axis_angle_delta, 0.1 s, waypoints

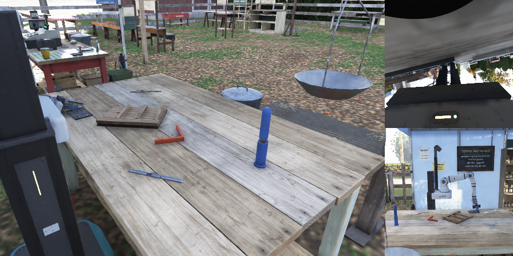R 524 -297 18, 9 -89 -45, 99 3 15, 6. Base. Camera -1012 9 578, 73 -53 -44, -59 -81 0

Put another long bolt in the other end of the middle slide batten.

position: 0.0 0.0 0.4; rotation: 0.94 0.29 0.16 0.4; gripper: 0.0
base: 0.0 0.0 0.0
